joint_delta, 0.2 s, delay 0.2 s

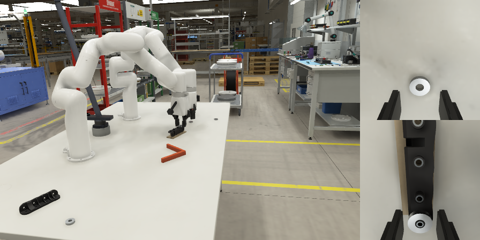R joints 64 31 -20 106 14 46 -31, 454 69 59, 0 -1 -100, -92 39 0, 38. L joints 57 15 -48 138 20 34 -154, 480 273 51, 0 0 -100, -55 84 0, 44. Camera 764 -1432 507, -20 94 -27, 98 19 -4

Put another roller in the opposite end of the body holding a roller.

L476536534501552475465500
